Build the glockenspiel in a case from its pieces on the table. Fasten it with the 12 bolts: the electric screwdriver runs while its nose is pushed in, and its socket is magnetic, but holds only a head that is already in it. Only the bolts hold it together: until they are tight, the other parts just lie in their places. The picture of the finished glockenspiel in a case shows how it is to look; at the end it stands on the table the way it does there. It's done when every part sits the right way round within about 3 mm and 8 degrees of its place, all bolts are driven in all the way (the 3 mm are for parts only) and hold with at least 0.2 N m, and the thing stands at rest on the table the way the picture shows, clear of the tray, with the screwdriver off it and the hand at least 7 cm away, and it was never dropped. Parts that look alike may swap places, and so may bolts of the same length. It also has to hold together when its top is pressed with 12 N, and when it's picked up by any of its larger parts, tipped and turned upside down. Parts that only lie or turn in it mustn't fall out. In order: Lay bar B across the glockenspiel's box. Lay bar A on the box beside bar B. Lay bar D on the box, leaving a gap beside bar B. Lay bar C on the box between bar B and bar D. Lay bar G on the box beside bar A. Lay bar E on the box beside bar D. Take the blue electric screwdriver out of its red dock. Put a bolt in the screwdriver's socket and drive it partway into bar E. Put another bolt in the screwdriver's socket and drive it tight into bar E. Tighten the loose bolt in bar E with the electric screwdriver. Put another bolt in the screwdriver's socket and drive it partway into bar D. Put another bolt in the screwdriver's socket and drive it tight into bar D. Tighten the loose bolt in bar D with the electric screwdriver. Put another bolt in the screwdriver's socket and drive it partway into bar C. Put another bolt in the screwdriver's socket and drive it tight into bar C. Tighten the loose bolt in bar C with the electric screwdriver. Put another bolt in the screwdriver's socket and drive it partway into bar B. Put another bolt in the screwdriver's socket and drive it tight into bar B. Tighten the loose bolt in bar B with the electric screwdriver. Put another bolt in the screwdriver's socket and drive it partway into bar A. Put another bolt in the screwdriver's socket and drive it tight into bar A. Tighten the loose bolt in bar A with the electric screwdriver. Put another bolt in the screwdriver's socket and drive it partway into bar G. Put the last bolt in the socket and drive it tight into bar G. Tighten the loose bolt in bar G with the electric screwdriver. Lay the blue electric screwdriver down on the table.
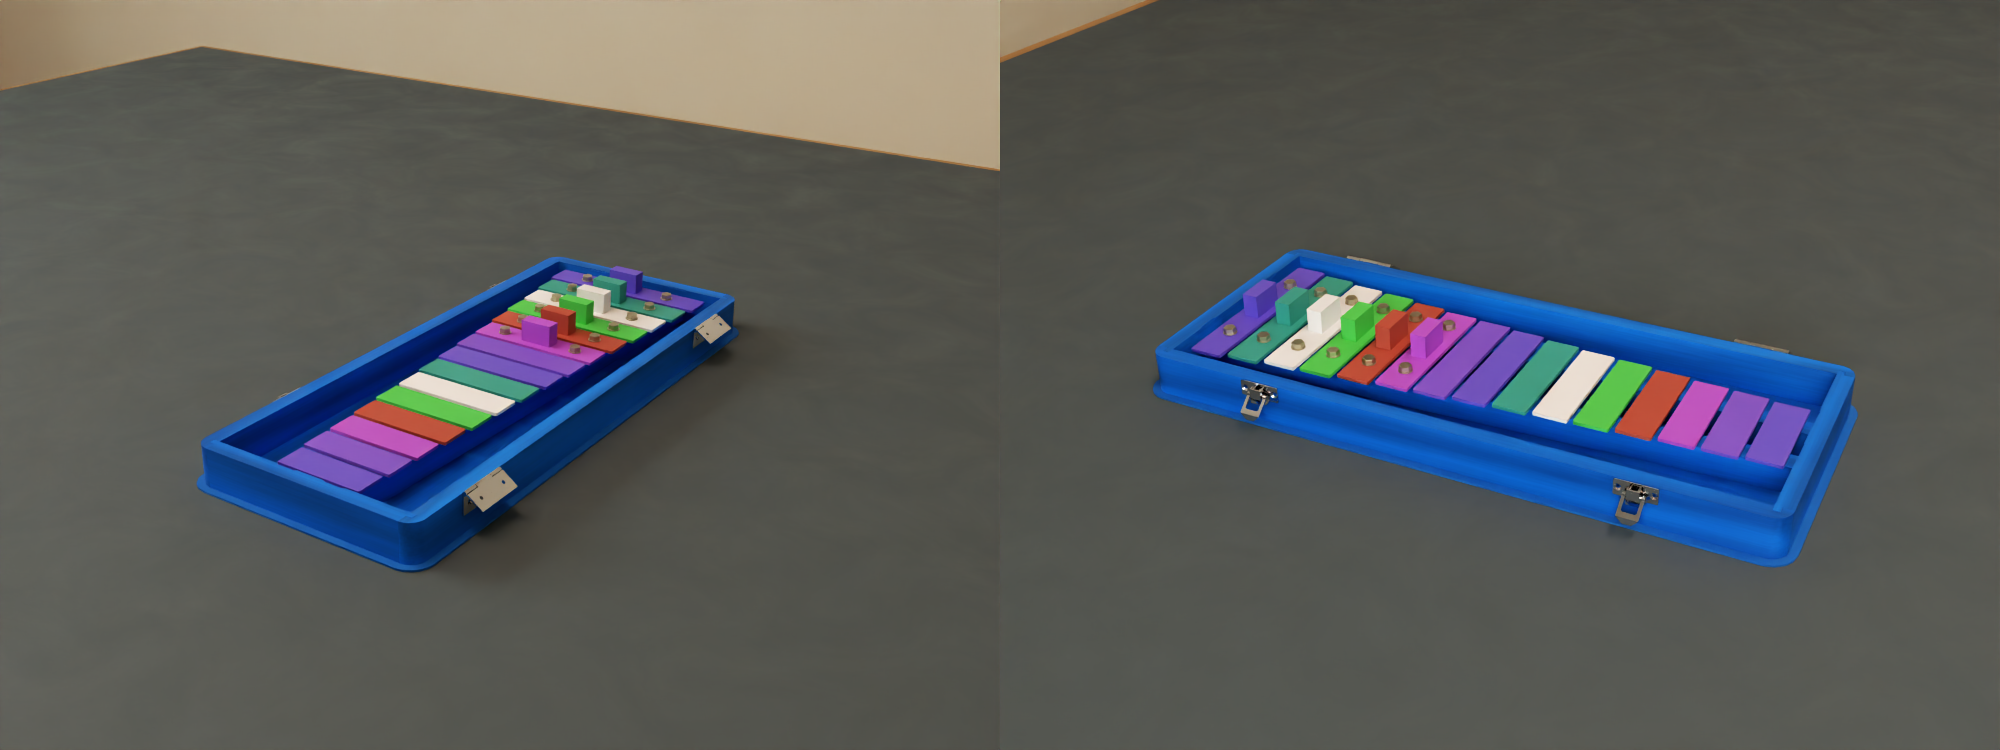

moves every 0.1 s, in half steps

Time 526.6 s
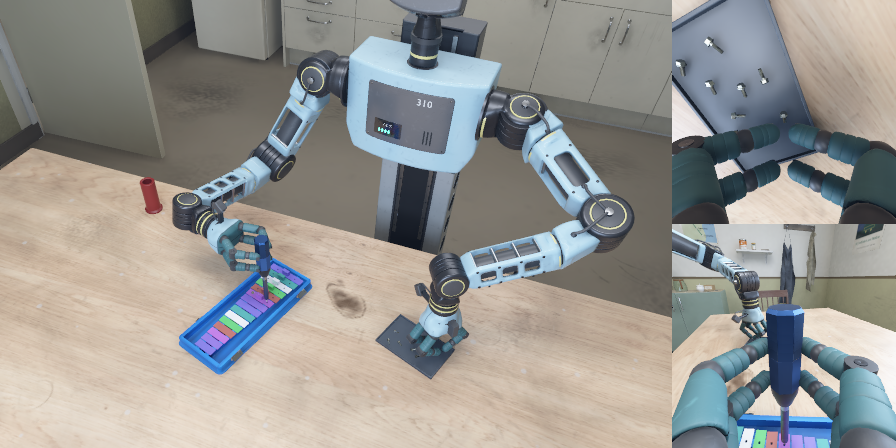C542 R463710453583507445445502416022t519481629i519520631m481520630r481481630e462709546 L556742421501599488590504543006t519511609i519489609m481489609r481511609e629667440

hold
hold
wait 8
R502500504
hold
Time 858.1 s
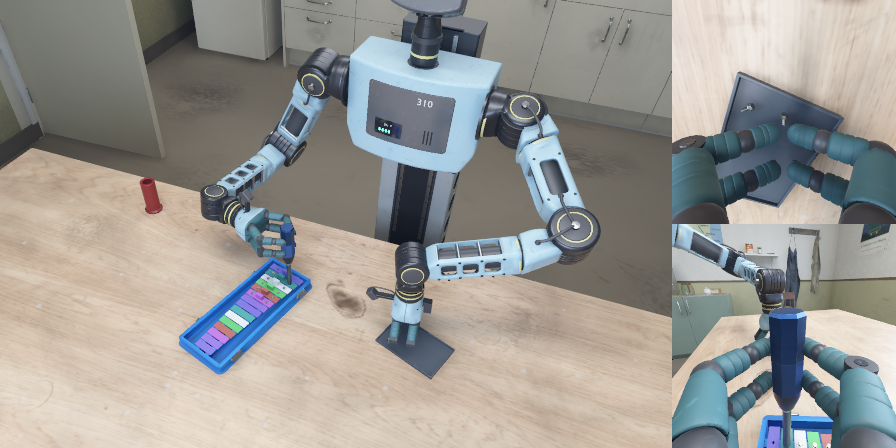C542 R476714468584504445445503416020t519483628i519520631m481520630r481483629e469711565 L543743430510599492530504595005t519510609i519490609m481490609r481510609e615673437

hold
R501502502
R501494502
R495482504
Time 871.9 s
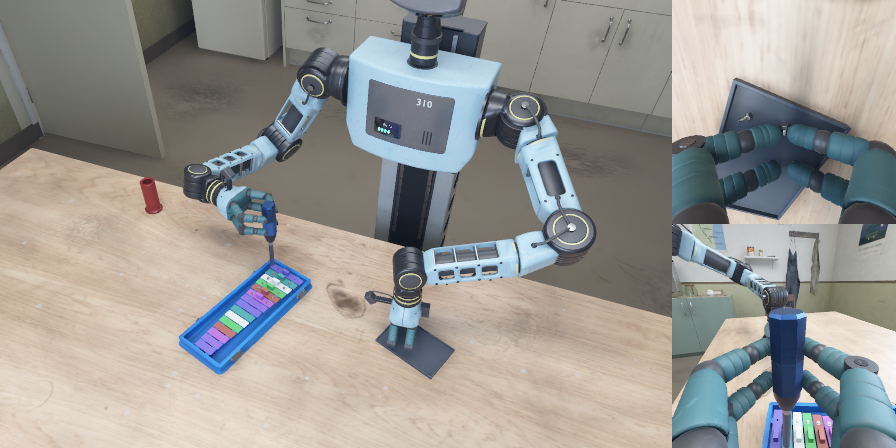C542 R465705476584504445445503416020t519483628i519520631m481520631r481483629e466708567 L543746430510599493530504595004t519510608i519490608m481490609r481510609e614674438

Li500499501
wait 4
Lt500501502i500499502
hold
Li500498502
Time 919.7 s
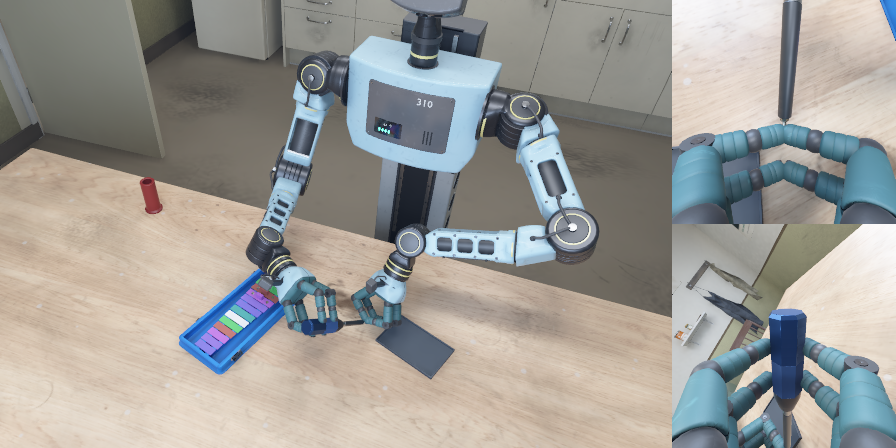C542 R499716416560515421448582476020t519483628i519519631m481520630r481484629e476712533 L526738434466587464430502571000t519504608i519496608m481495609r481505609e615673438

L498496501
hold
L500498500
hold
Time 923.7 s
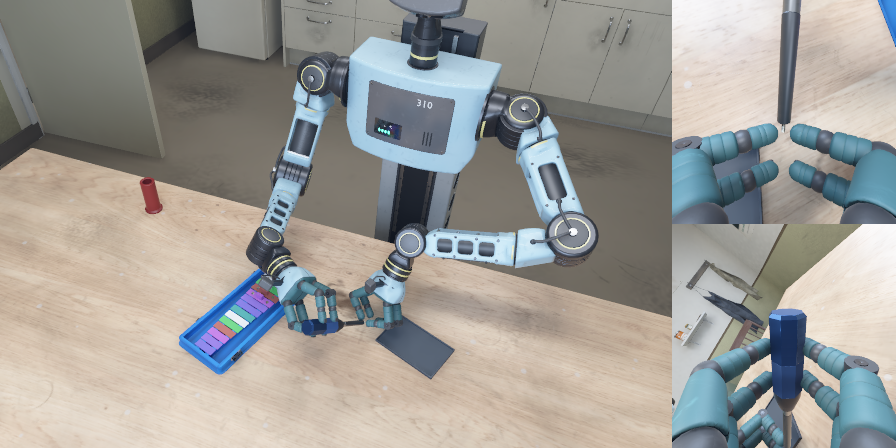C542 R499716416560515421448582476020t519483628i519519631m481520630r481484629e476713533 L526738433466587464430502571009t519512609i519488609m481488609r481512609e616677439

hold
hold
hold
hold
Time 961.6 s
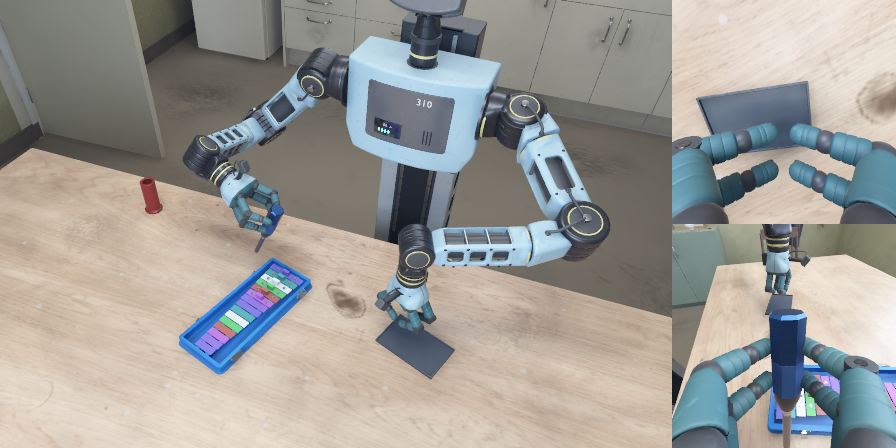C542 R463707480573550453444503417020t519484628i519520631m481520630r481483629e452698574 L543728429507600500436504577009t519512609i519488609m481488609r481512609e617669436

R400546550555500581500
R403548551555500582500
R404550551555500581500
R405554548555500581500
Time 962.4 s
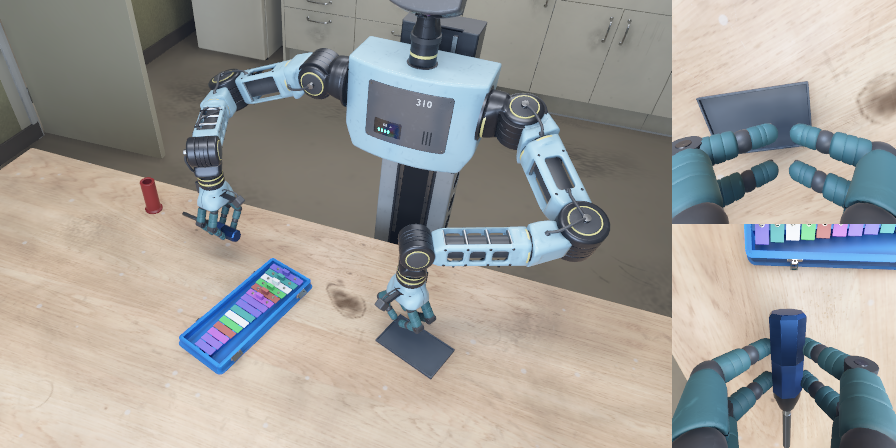C542 R430726496505600500442503419020t519484628i519520631m481520630r481483629e433673571 L543728429507600500436504577009t519512609i519488609m481488609r481512609e617669436

R486586513509500516500
R499576507
R503560503
hold
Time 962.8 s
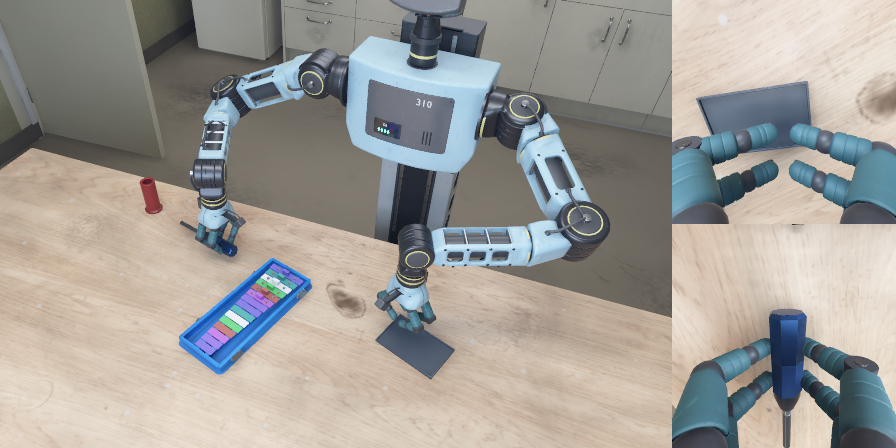C542 R428739498499600505441503419020t519484628i519520631m481520630r481483629e435677570 L543728429507600500436504577009t519512609i519488609m481488609r481512609e617669436

R504514500
hold
hold
hold
hold
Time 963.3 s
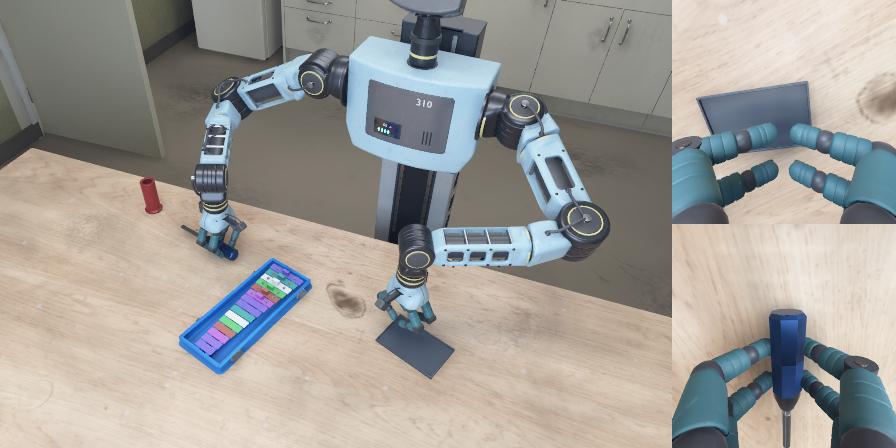C542 R428741497499600504441503419020t519484628i519520631m481520630r481483629e435678570 L543728429507600500436504577009t519512609i519488609m481488609r481512609e617669436

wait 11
R503500501
R503504501
R503506501
R501508502
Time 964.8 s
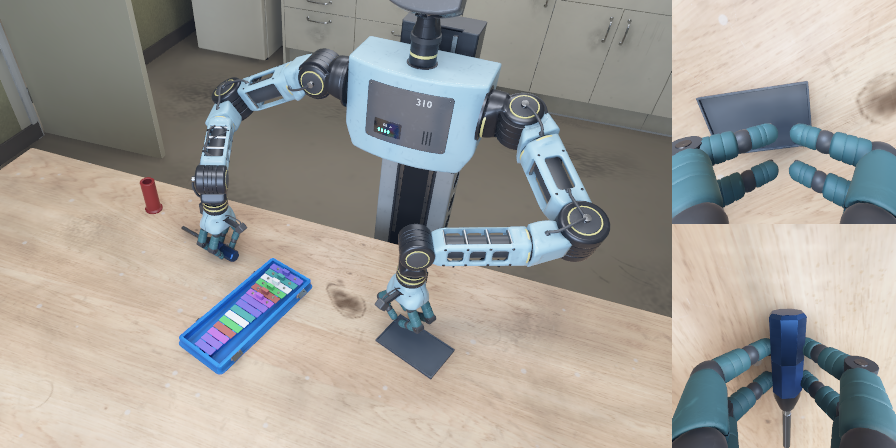C542 R428743497499600504441503419020t519484628i519520631m481520630r481483629e436679570 L543728429507600500436504577009t519512609i519488609m481488609r481512609e617669436

R501506502
hold
R503500501
hold
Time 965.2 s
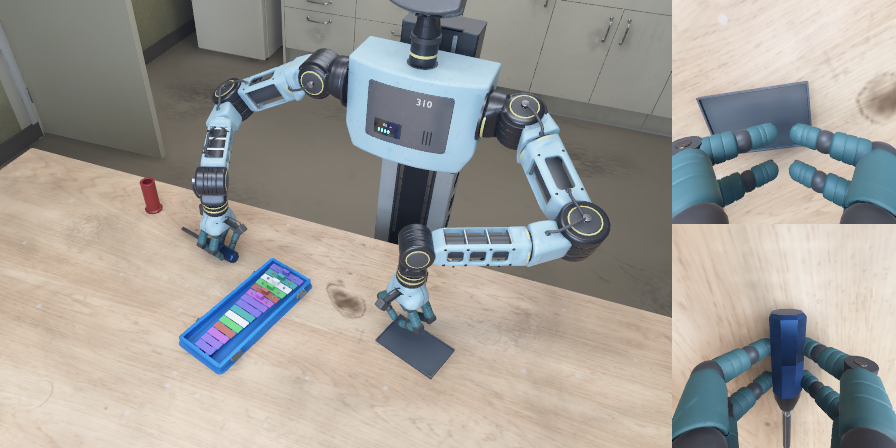C542 R428743497499600504441503419020t519484628i519520631m481520630r481483629e436679570 L543728429507600500436504577009t519512609i519488609m481488609r481512609e617669436

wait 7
R503500501t500516493i500470484m500470485r500527486
Rt500506498i500489496m500489496r500510496
Rt500499500i500501500m500501500r500499500
Rt500497500i500503500m500503500r500497500
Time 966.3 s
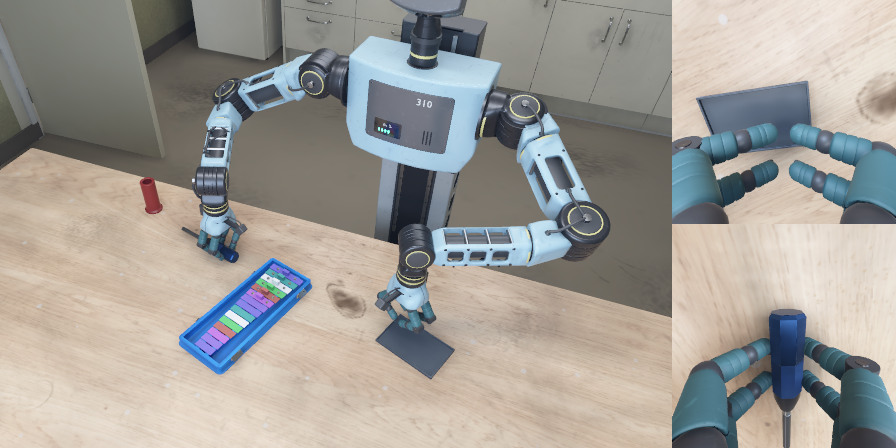C542 R428743497498600504441503419024t519482629i519521631m481522631r481481629e436679570 L543728429507600500436504577009t519512609i519488609m481488609r481512609e617669436

Rt500496500i500505500m500505500r500496500
Rt500486501i500514500m500513500r500486501
Rt500484502i500512500m500511500r500484501
Rt500490502i500508500r500489501
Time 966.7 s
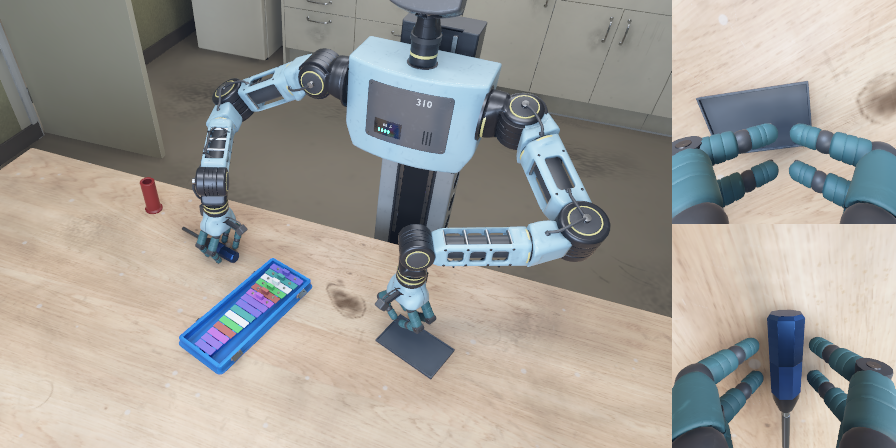C542 R429744497498600504441503419049t519467630i519533631m481532631r481468630e436679570 L543728429507600500436504577009t519512609i519488609m481488609r481512609e617669436

Rm500503500
hold
R501496502
R501484502
R501466502
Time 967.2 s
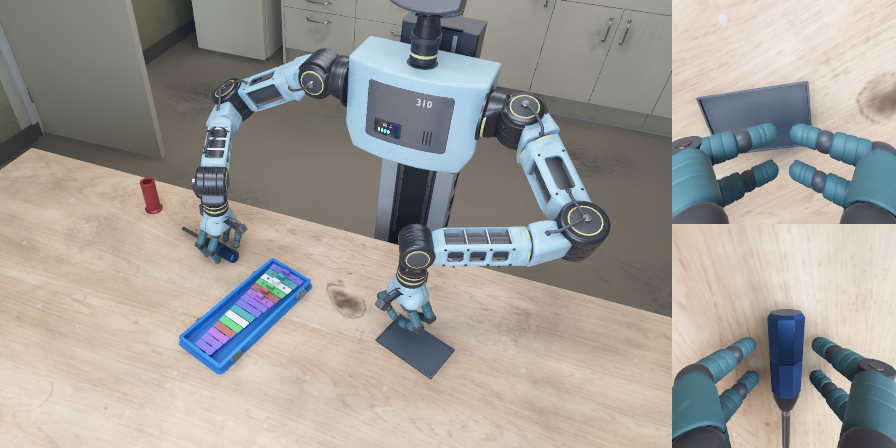C542 R428743497498600504441503419051t519466631i519534631m481534631r481466631e436679570 L543728429507600500436504577009t519512609i519488609m481488609r481512609e617669436

R501446502
R501428502
R503410501
R503398501
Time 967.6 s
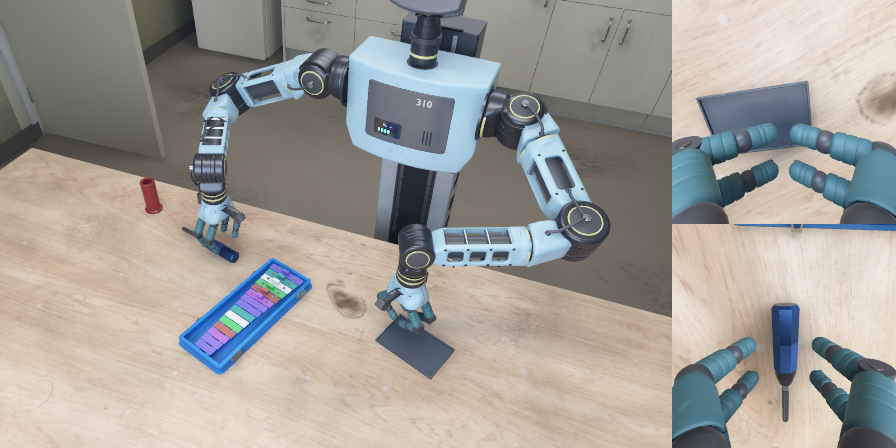C542 R428732497498600504441502419051t519466631i519534631m481534631r481466631e434674570 L543728429507600500436504577009t519512609i519488609m481488609r481512609e617669436

R503394501
R503398501
R502414504
R502434504e489472494
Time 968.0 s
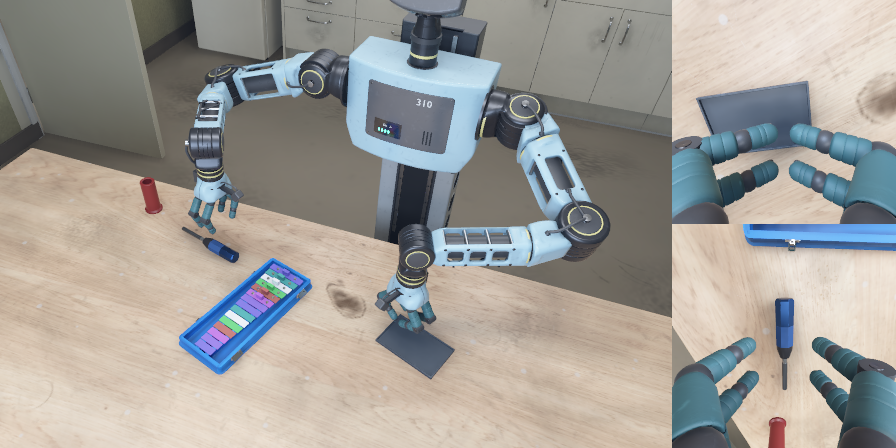C542 R428716497498600504442502419051t519466631i519534631m481534631r481466631e431669570 L543728429507600500436504577009t519512609i519488609m481488609r481512609e617669436

R502460504
hold
hold
hold
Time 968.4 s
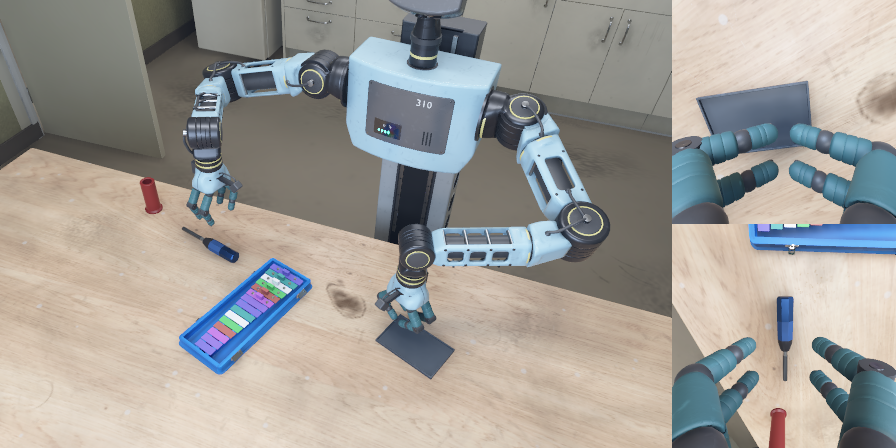C542 R428711497498600504441503419051t519466631i519534631m481534631r481466631e430666570 L543728429507600500436504577009t519512609i519488609m481488609r481512609e617669436

hold
hold
hold
hold
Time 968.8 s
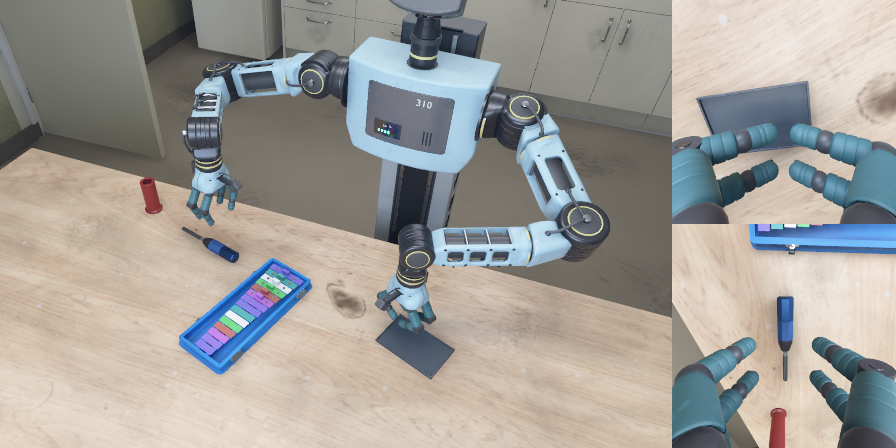C542 R428711497498600504441503419051t519466631i519534631m481534631r481466631e430666570 L543728429507600500436504577009t519512609i519488609m481488609r481512609e617669436

hold
hold
hold
hold
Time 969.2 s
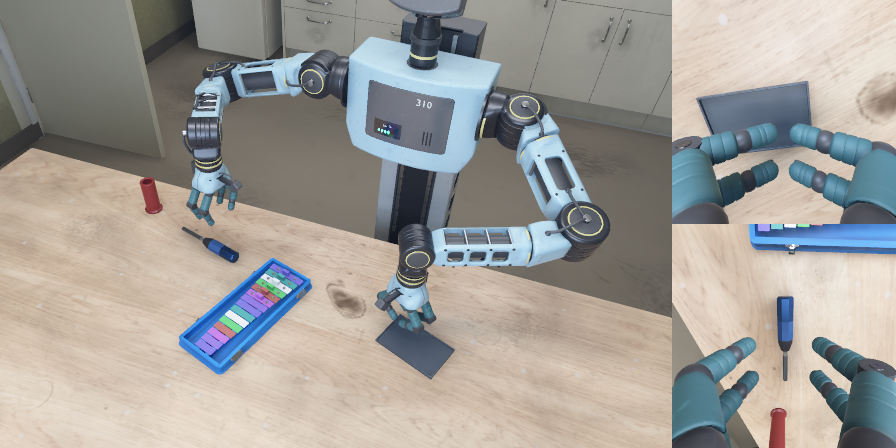C542 R428711497498600504441503419051t519466631i519534631m481534631r481466631e430666570 L543728429507600500436504577009t519512609i519488609m481488609r481512609e617669436

done
